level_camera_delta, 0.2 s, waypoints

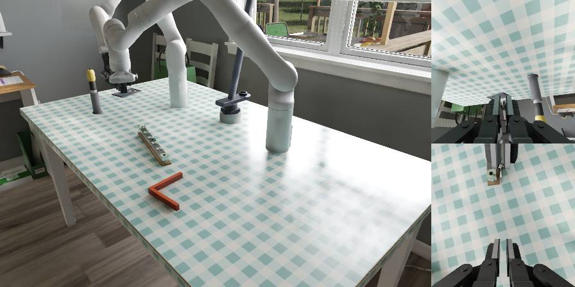R -434 406 1423, 26 89 -37, -91 10 -40, 8. L -387 382 1312, -20 75 63, -95 0 -30, 6. Camera 1339, 0 44 90, 100 1 0

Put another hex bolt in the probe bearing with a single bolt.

R486504543504498503501 L513495479487516514494
